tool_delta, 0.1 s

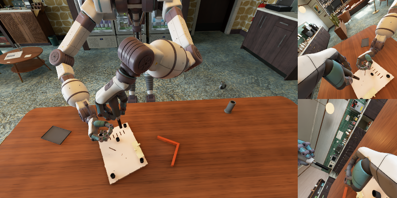R -195 588 381, 98 -8 -20, -19 6 -98, 0, tips 25 51 133, 28 66 134, 8 55 79. L -136 405 353, 9 100 -2, 95 -8 31, 19, tips 22 -36 153, 35 -76 154, 10 -74 154. Base. Camera 1487, -1 68 73, 100 2 0

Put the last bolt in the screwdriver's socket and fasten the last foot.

R512499534500514501500t501508495i501494496m500500500 L500500499500500500485t507467488i495525489m499509496 B500500500
